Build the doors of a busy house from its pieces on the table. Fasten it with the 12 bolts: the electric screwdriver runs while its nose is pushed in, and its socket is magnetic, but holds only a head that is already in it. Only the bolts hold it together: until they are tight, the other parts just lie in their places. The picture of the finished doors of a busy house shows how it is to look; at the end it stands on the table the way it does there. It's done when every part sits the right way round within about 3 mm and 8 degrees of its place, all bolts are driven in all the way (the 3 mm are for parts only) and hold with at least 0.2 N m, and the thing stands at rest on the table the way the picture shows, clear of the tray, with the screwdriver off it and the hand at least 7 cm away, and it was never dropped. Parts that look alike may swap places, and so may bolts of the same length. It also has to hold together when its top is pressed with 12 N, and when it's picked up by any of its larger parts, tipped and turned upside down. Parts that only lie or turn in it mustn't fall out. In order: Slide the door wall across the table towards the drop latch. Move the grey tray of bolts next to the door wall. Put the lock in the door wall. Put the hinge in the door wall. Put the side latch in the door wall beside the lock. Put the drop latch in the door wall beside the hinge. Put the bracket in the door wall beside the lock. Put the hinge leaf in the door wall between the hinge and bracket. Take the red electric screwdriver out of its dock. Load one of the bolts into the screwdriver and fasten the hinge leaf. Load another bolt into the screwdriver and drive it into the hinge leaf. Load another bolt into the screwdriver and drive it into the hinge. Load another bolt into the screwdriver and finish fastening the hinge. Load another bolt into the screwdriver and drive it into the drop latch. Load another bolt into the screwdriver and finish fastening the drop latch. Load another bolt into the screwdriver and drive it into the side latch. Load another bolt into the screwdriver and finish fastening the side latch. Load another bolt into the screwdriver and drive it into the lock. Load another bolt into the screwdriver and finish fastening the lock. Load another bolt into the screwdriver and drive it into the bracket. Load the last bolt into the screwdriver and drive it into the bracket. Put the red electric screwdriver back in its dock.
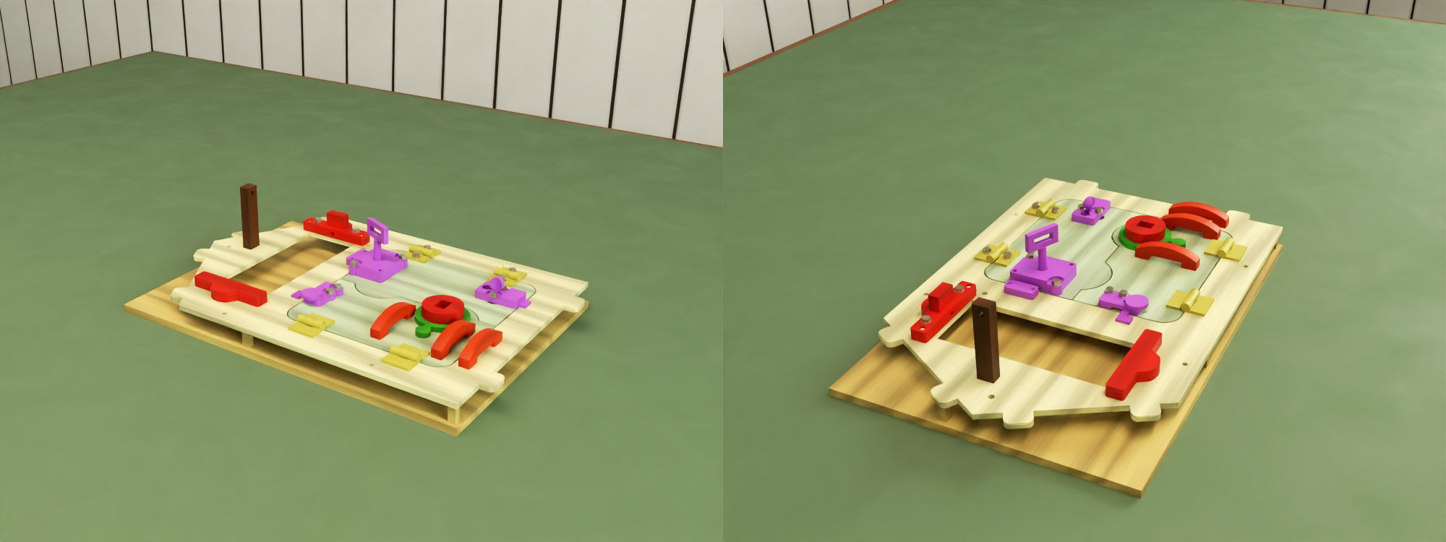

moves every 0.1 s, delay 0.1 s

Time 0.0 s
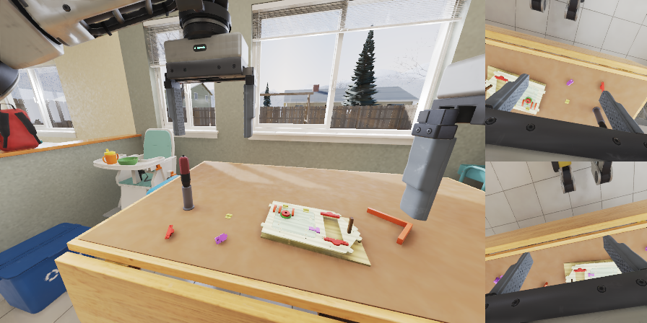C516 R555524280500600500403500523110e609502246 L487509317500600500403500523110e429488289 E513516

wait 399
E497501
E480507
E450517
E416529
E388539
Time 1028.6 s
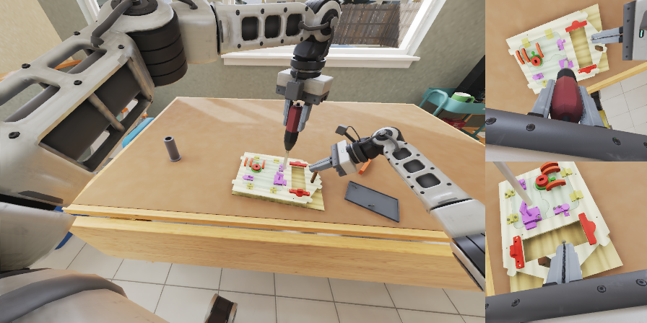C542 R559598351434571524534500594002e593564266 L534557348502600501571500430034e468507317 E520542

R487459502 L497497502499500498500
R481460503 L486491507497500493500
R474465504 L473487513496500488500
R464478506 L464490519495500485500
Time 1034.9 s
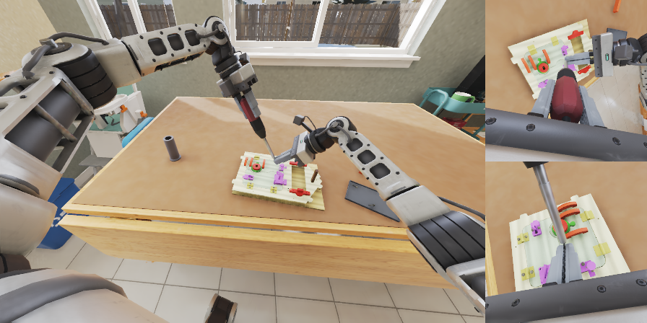C542 R529597356434571523534500594002e580565273 L508558364547587485560455434034e432519321 E520542

L499501501
L498502501
L497502501
R499499500501500504500 L499501500
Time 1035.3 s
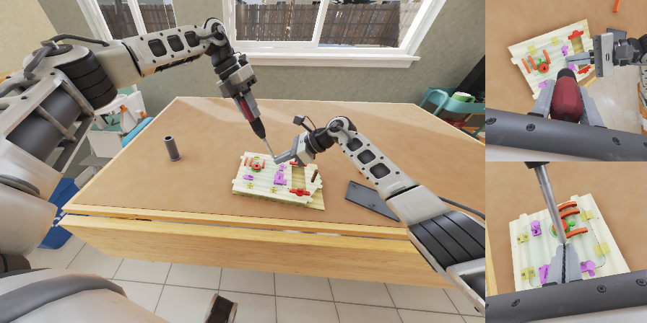C542 R529597356434571523534500594002e580565273 L507558364548586484560454434034e432520321 E520542

R498499500503500508500 L501500499
R498499500503500510500 L503499499
R498499500503501510500
R498499500502501507500 L503501499
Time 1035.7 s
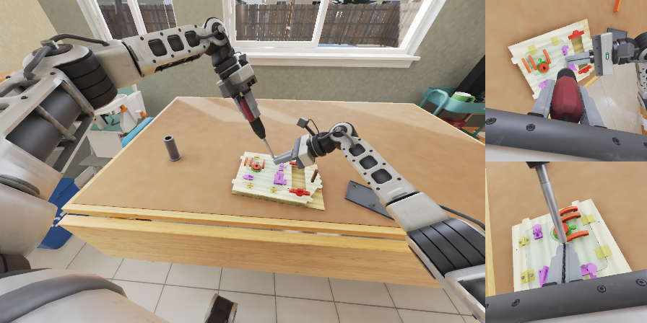C542 R528597356427563526534501594002e580568272 L508558364547587484560455434034e432520321 E520542

R498499499501500503500 L504503499
R498498500 L505504498500500499500
L505504498
L505504498
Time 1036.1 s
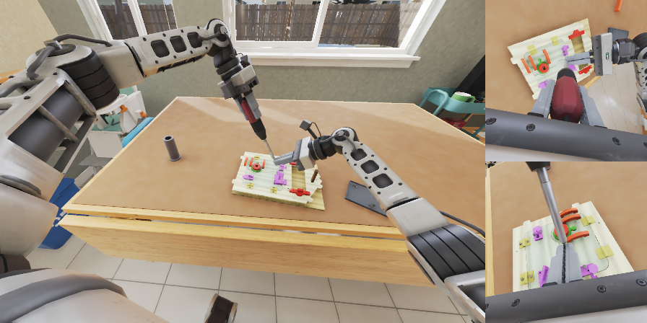C542 R528598356424560527535502594002e580570270 L508559363547587484561456434034e433520321 E520542

hold
L501500500
L498497501
L497497501
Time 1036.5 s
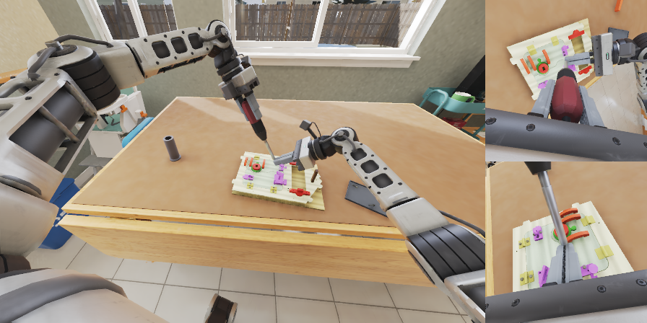C542 R528597356424560527534501594001e580570270 L508559364547587484560455434034e433520321 E520542

hold
hold
hold
hold
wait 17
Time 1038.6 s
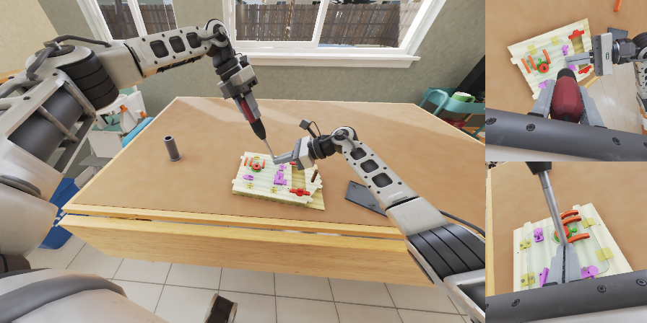C542 R528597356424559527534501594001e580570270 L508559364547587484560455434034e432520321 E520542

hold
hold
hold
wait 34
R500500500500500500514
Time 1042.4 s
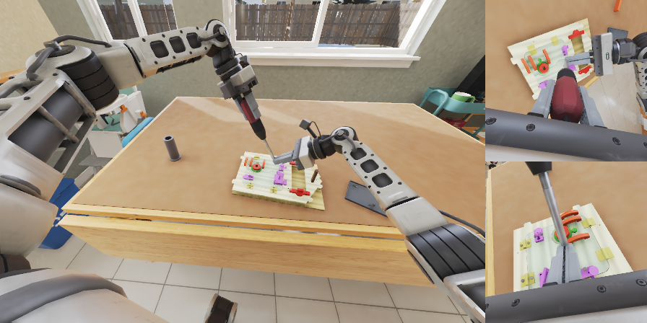C542 R528597356424559527534501594001e580570270 L508559364547587484560455434034e432520321 E520542

R500500500500500500509
hold
hold
R503498498 L498496500
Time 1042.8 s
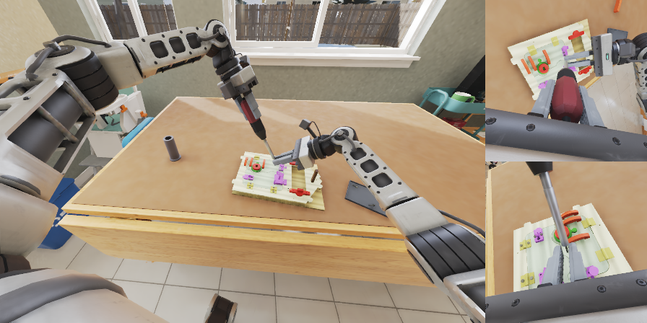C542 R528597356424559527534501594010e580570270 L508559364548587484560455434034e432520321 E520542

R510492496 L495490501
R519486495495504500500 L496482500501500501500
R524483494486514501500 L502478493502500505500
R526483495478522501500 L511477485503500509500
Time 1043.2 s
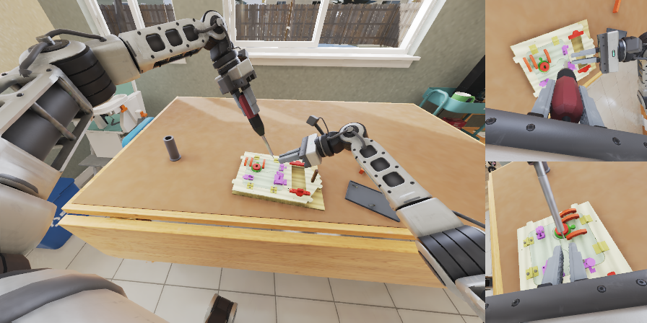C542 R533593355425561527539507592010e583569269 L507554364546588485561457434034e432518321 E520542

R526484496472526501500 L519478478504500513500
R525484497470528502500 L523483475506500515500
R523485496470530502500 L526492472506500516500
R523486495471531501500 L526502472506500516500e533480495
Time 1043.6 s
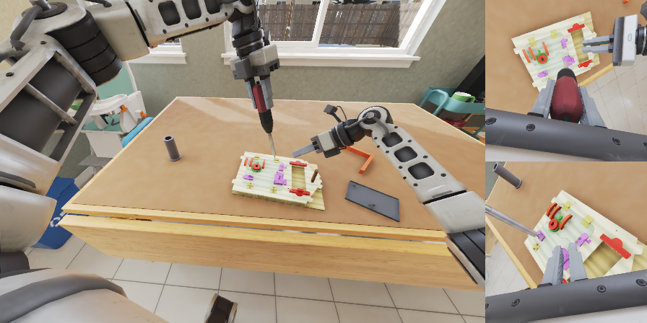C542 R545585353437572528573543553010e592562268 L517547352524597493569478431034e443507319 E520542

R524488495471531501500 L525511473505501515500
R525490495472532502500 L521518476504501513500
R524493495474533501500 L515522482503500510500
R524495495475534500500e503491501 L510522488502500506500
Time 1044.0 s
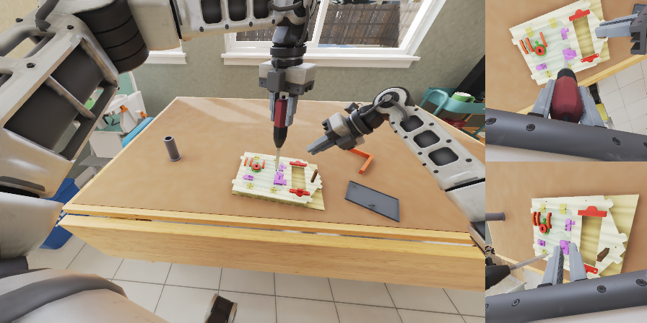C542 R555581351446581524583555501010e594557269 L525553343505600499571496430034e454503318 E520542

R524496496477535500500 L504519495
R523498496478536499500 L501514499
R524500496479537498500 L500506500
R524503495480538498500
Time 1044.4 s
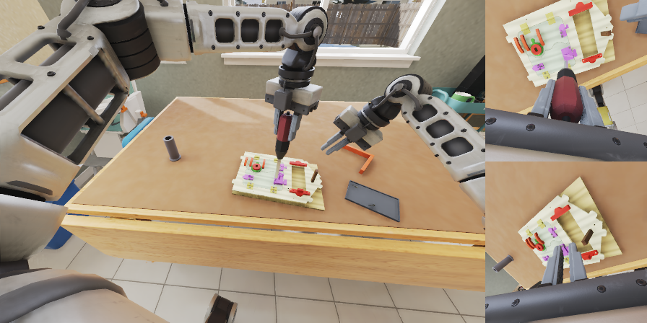C542 R567580349461590520563542435010e596551270 L527561341502600500571499430034e458506318 E520542

R525507495482538498500
R526511496483538498500
R526513496485539497500
R526516496486540496500
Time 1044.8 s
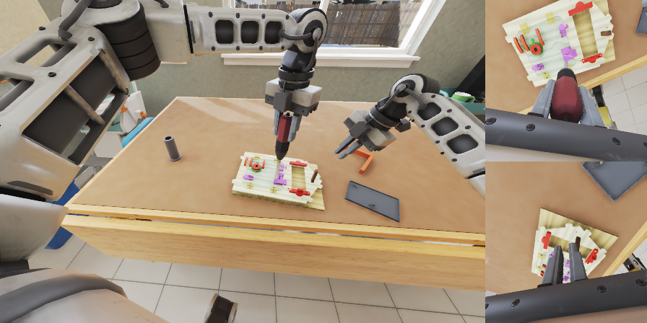C542 R578584347474595515515519403010e597550269 L527561341502600500571499430034e458506318 E520542

R526519495488540496500
R525522495489540495500 L500499500501500501500
R525525495490541494500
R523526495491540494500 L500499500500500500500
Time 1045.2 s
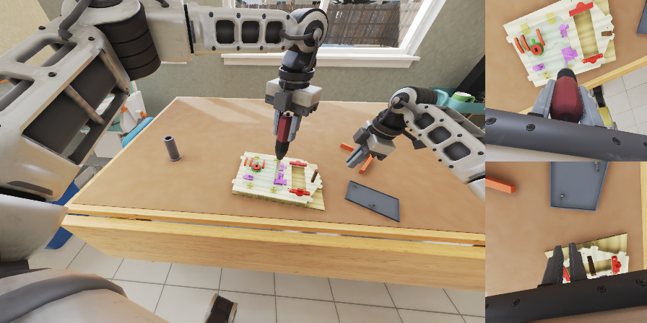C542 R588592346487599510464505407010e597551269 L527561341501600501571500430034e458506318 E520542

R521526495492538494500
R518523496493533495500
R515518497495526496500
R512512498496518497500
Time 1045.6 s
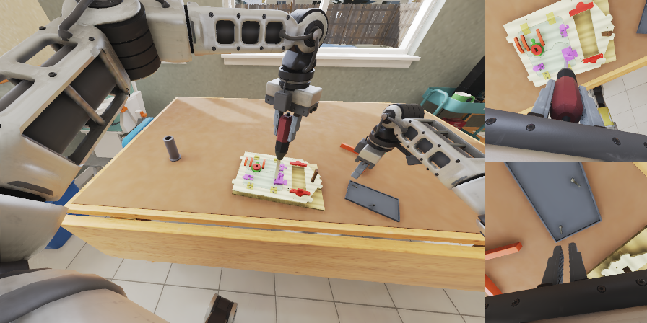C542 R597603344498600502421500438010e595553270 L527561341501600501571500430034e458506318 E520542

R506505499
hold
hold
hold
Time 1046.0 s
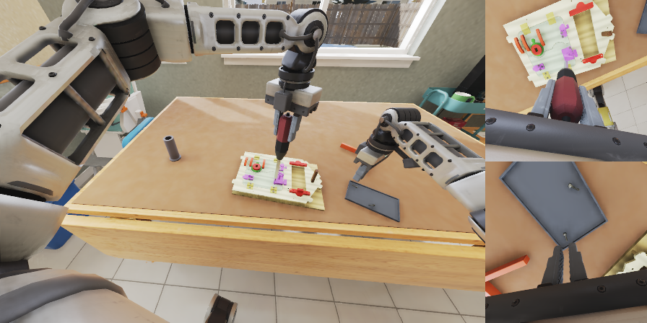C542 R599605343500600500415500447010e593552271 L527561341501600501571500430034e458506318 E520542

hold
hold
hold
hold
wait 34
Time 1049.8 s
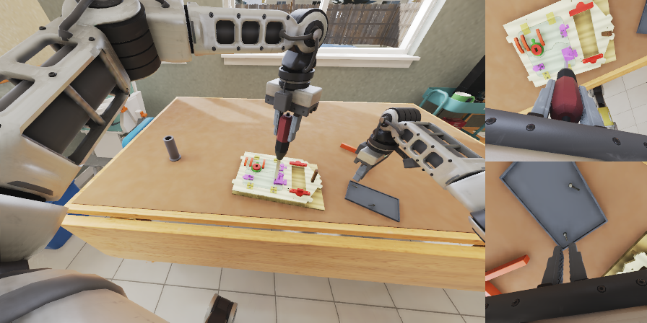C542 R599605343500600500415500447010e593552271 L527561341501600501571500430034e458506318 E520542

hold
hold
hold
hold
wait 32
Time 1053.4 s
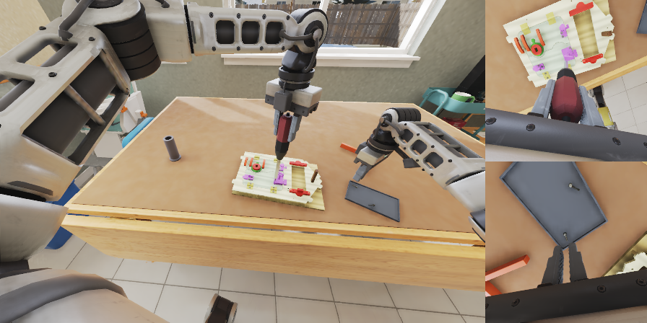C542 R599605343500600500415500447010e593552271 L527561341501600501571500430034e458506318 E520542

hold
hold
hold
hold
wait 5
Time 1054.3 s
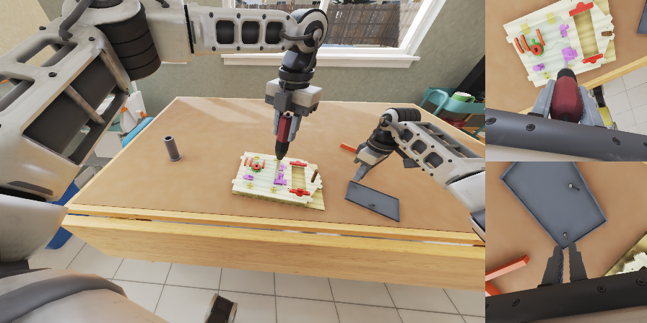C542 R599605343500600500415500447010e593552271 L527561341501600501571500430034e458506318 E520542

hold
hold
hold
hold
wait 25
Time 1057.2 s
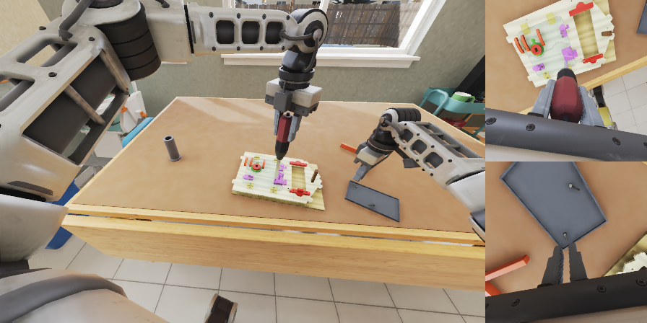C542 R599605343500600500415500447010e593552271 L527561341501600501571500430034e458506318 E520542

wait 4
R500501499
R501507498500499500500
R501513497500498500500
R502514496500498500500
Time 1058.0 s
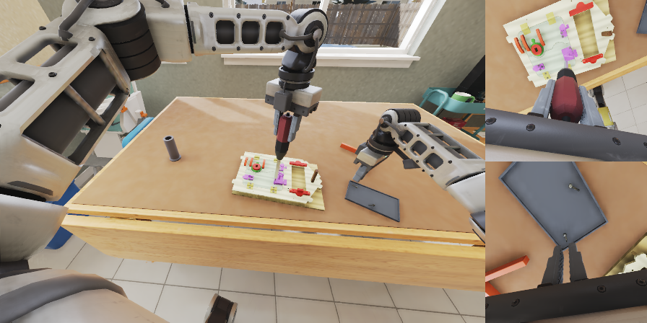C542 R599607343500600500416500446010e593554271 L527561341501600501571500430034e458506318 E520542

R502512496500498500500
R501510497500498500500
R500508499
R500507500
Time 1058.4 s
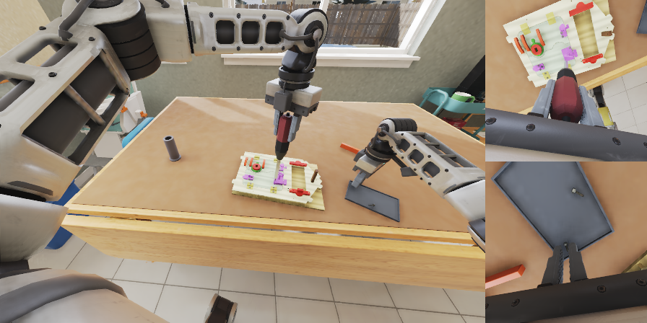C542 R600612342500600500417500444010e594556270 L527561341501600501571500430034e458506318 E520542

R499506500
R499504500
hold
hold
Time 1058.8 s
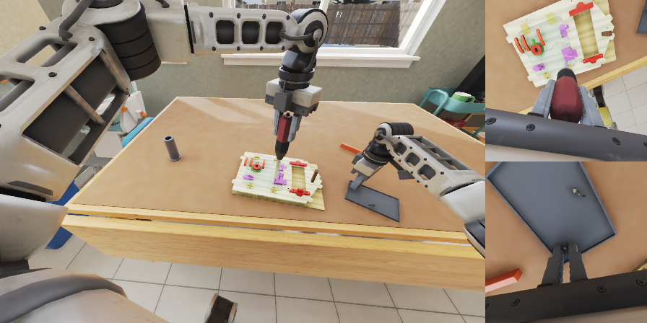C542 R600614342500600500417500444010e593556270 L527561341501600501571500430034e458506318 E520542

hold
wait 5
R500500500500500500490
hold
hold
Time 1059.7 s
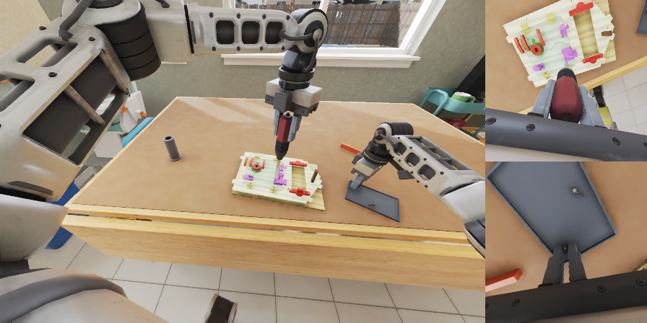C542 R600614342500600500417500444006e593556270 L527561341501600501571500430034e458506318 E520542

hold
R501500499
R502499497
R503498495
R504499495e504505494
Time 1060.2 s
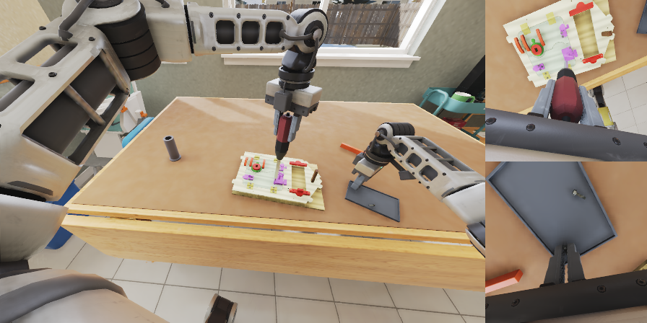C542 R600614341500600500417500444006e594557269 L527561341501600501571500430034e458506318 E520542

R504500496
R502501497
R500500499500500500514
R499500500500500500505
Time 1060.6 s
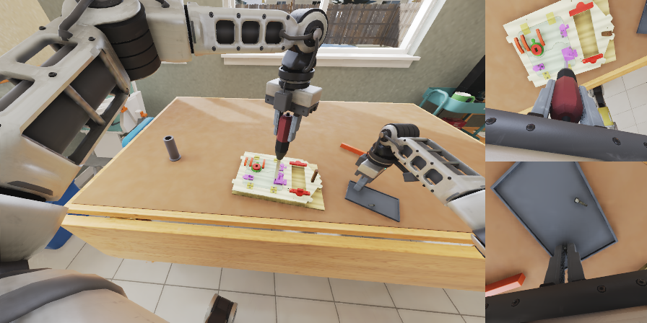C542 R601614339500600500417500444008e595558267 L527561341501600501571500430034e458506318 E520542

hold
hold
hold
hold
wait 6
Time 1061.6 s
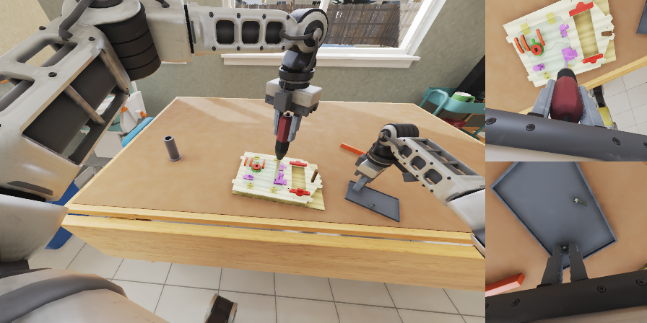C542 R601614339500600500417500444011e595558267 L527561341501600501571500430034e458506318 E520542

hold
hold
hold
hold
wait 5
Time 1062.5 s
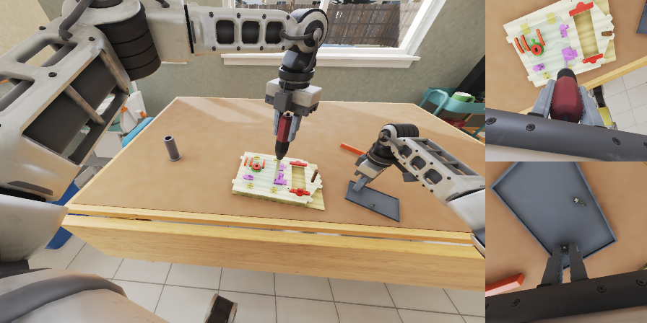C542 R601614339500600500417500444011e595558267 L527561341501600501571500430034e458506318 E520542

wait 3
R499499501 L500500499
R498499503 L500502499
R498500503 L500503500
R498502502 L500502500
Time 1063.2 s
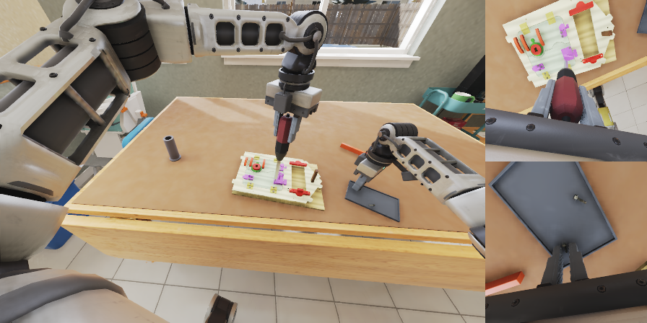C542 R601614340500600500417500444011e595558268 L527562341501600501571500430034e458506318 E520542

L500502500
hold
R500501500 L500501500
L500501500
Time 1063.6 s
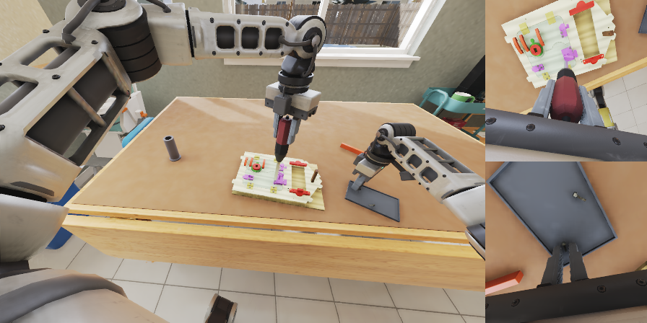C542 R600614341500600500417500444011e594558269 L527563341501600501571500430034e458507319 E520542

L500502500
L500502500
hold
hold
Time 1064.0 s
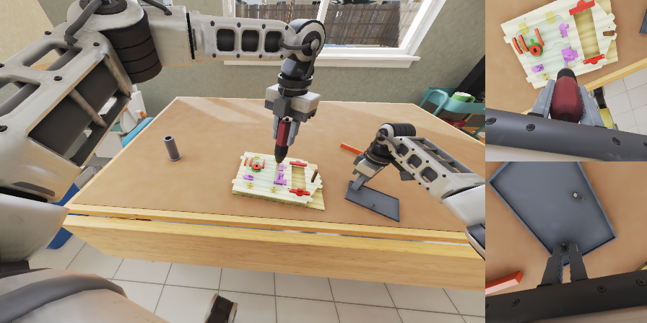C542 R600614341500600500417500444011e594558269 L527564341501600501571500430034e458507319 E520542

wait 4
R500501500500500500489
L500500500
L500501500
L500502500
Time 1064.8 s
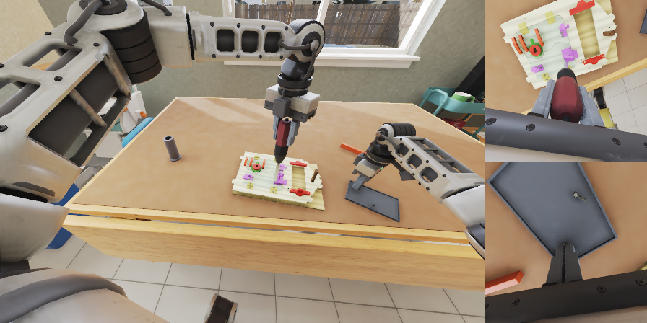C542 R600614341500600500417500444002e594558269 L527564341501600501571500430034e458507319 E520542

L500502500
L500502500
L500503500
L500504500
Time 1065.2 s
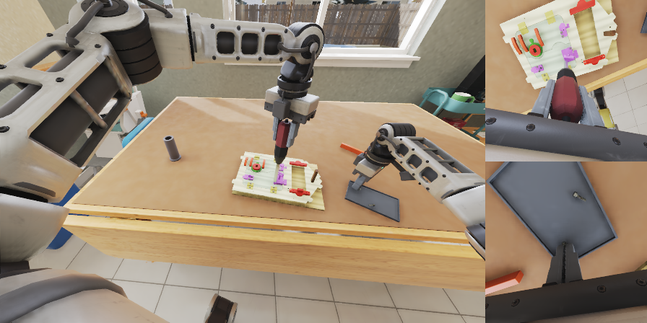C542 R600614341500600500417500444002e594558269 L527565341501600501571500430034e458508319 E520542

L500505500
L500505500
L500505500
hold
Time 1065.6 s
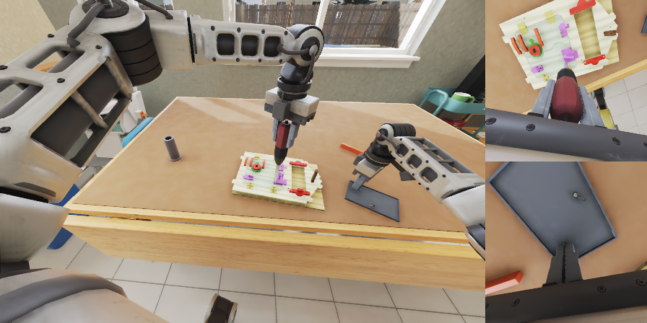C542 R600614341500600500417500444002e594558269 L527566341501600501571500430034e458508319 E520542

hold
hold
hold
hold
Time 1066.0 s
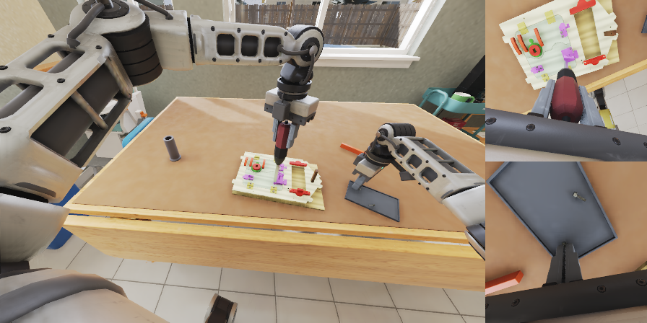C542 R600614341500600500417500444002e594558269 L527566341501600501571500430034e458508319 E520542

hold
hold
hold
hold
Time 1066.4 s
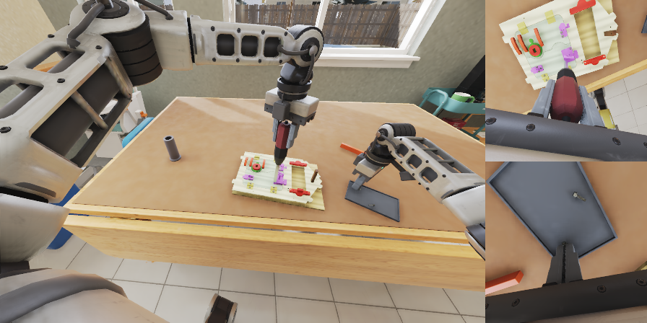C542 R600614341500600500417500444002e594558269 L527566341501600501571500430034e458508319 E520542

hold
hold
hold
hold
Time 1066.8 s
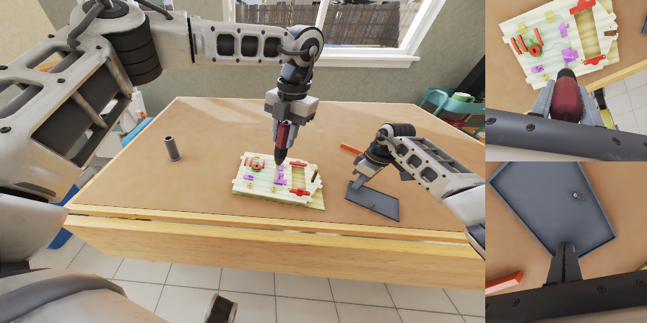C542 R600614341500600500417500444002e594558269 L527566341501600501571500430034e458508319 E520542

hold
hold
hold
hold
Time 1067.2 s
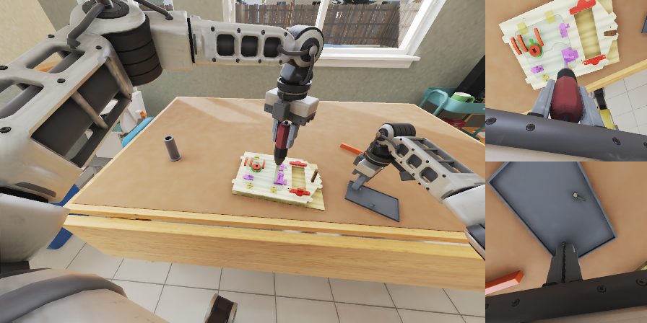C542 R600614341500600500417500444002e594558269 L527566341501600501571500430034e458508319 E520542

hold
hold
hold
hold
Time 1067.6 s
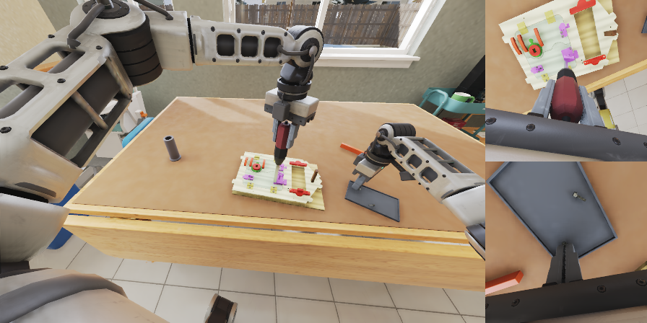C542 R600614341500600500417500444002e594558269 L527566341501600501571500430034e458508319 E520542

hold
hold
hold
hold
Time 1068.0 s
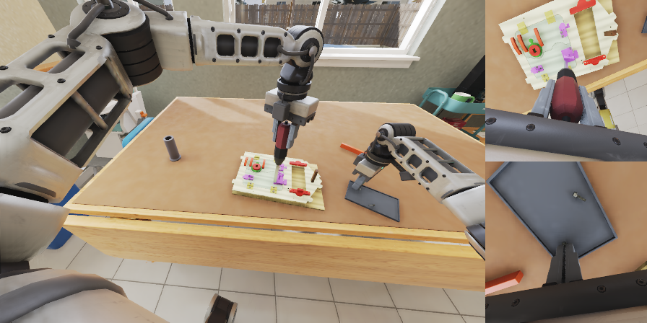C542 R600614341500600500417500444002e594558269 L527566341501600501571500430034e458508319 E520542

hold
hold
hold
hold
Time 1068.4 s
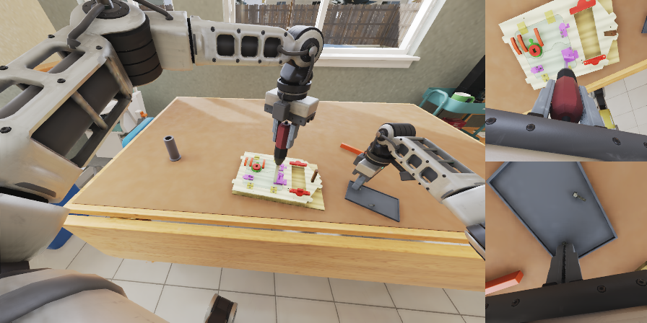C542 R600614341500600500417500444002e594558269 L527566341501600501571500430034e458508319 E520542

hold
hold
R500498500
R500488500 L501504500
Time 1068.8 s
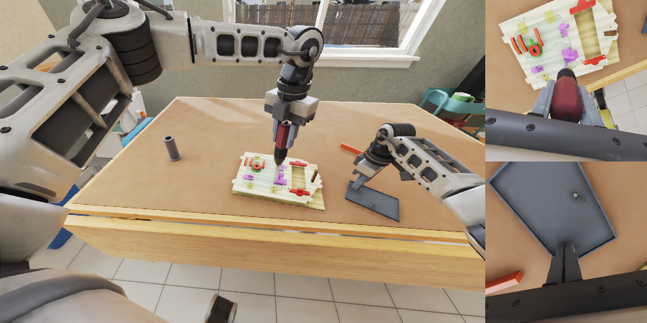C542 R600614341500600500417500444002e594558269 L527566341501600501571500430034e458508319 E520542

R498477500501496501500
R492471500503486502500 L500504500
R484470499505475503500
R479473497506466504500 L500504501
